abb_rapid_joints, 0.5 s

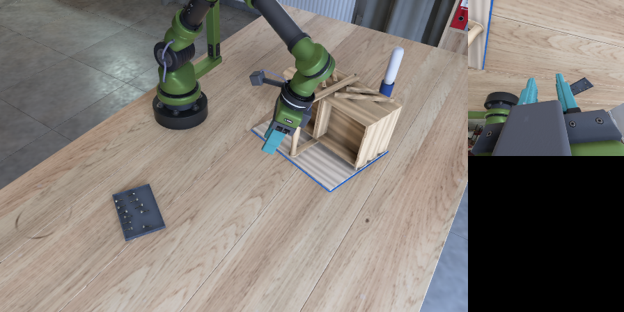R joints -2 29 -20 84 -33 98 -71, 394 -130 937, -29 -13 -95, 41 -91 0, 34. Camera 708 -728 1533, -41 59 -69, 82 57 1
MoveAbsJ [-1.7,29.2,-20.1,84.4,-32.8,98.3,-70.9], vmax, fine, tool0;
g_MoveTo 34.4;

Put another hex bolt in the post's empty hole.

MoveAbsJ [2.7,30.0,-23.2,95.7,-41.5,86.4,-78.3], vmax, fine, tool0;
